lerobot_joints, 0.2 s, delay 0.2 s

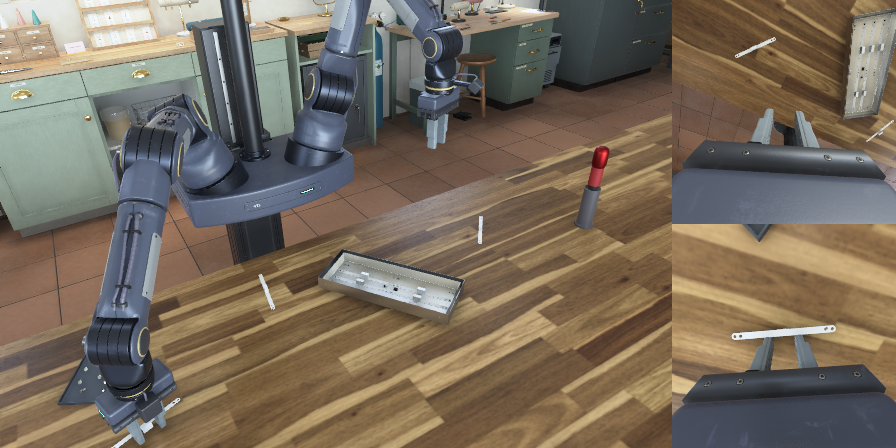R joints 13 74 -36 47 14 59 -49, 574 -449 16, -10 -3 -99, -34 94 0, 30. L joints -9 4 -26 116 -21 56 14, 343 340 272, 0 0 -100, 34 -94 0, 30. Torso joints 563. Base. Camera 1211 -385 742, -76 38 -53, 48 87 -6
{"right_j1.pos": 13.5, "right_j2.pos": 73.8, "right_j3.pos": -35.5, "right_j4.pos": 47.2, "right_j5.pos": 13.5, "right_j6.pos": 58.9, "right_j7.pos": -49.1, "right_grip.pos": 28, "left_j1.pos": -8.8, "left_j2.pos": 4.1, "left_j3.pos": -26.4, "left_j4.pos": 116.2, "left_j5.pos": -21.1, "left_j6.pos": 55.7, "left_j7.pos": 14.0, "left_grip.pos": 28, "t1.pos": 563.4, "forward.pos": 0.0, "left.pos": 0.0, "turn_left.pos": 0.0}

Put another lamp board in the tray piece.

{"right_j1.pos": 13.1, "right_j2.pos": 72.0, "right_j3.pos": -35.5, "right_j4.pos": 50.0, "right_j5.pos": 13.3, "right_j6.pos": 57.9, "right_j7.pos": -49.9, "right_grip.pos": 28, "left_j1.pos": -8.8, "left_j2.pos": 4.2, "left_j3.pos": -26.4, "left_j4.pos": 116.2, "left_j5.pos": -21.1, "left_j6.pos": 55.7, "left_j7.pos": 14.0, "left_grip.pos": 28, "t1.pos": 563.4, "forward.pos": 0.1, "left.pos": -0.1, "turn_left.pos": 0.0}
